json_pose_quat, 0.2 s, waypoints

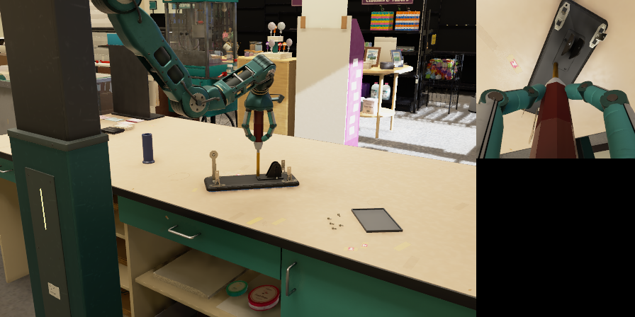R 549 -92 160, -3 1 -100, -75 -66 1, 24, tips 0 -21 151, 18 11 151, -16 9 151. Base. Camera -717 -969 543, 76 58 -28, 60 -80 -1
{"arm": {"position": [0.549, -0.092, 0.160], "rotation": [0.002, 0.911, -0.412, -0.014], "gripper": 0.024, "thumb": [0.000, -0.021, 0.151], "index": [0.018, 0.011, 0.151], "middle": [-0.016, 0.009, 0.151]}, "base": [0.000, 0.000, 0.000]}

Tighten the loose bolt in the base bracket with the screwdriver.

{"arm": {"position": [0.547, -0.092, 0.157], "rotation": [0.003, 0.911, -0.412, -0.016], "gripper": 0.010, "thumb": [-0.001, 0.005, 0.136], "index": [-0.001, -0.013, 0.135], "middle": [0.000, -0.012, 0.138]}}
